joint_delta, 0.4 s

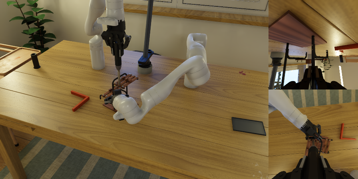R joints 52 35 27 50 -15 98 -37, 476 28 366, 1 1 -100, -10 -100 -1, 30. L joints 171 -85 119 58 4 86 -68, 472 -6 96, -69 -59 -42, 64 -76 0, 6. Camera 1344 449 814, -77 -30 -57, -36 93 -1

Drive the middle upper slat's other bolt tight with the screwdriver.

R498502499499498500501490 L499497504505506492504494
